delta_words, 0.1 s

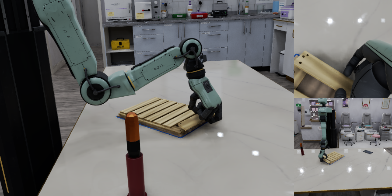R 177 419 995, -24 92 32, 68 40 -62, 17, tips 23 31 129, 23 81 130, 8 54 76, -14 52 68. Base. Camera 445, -2 32 95, 100 5 0

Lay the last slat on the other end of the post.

R down 5 near 1 cw 1 close 15t500507498i501493498m500500501r500500500 B500500500
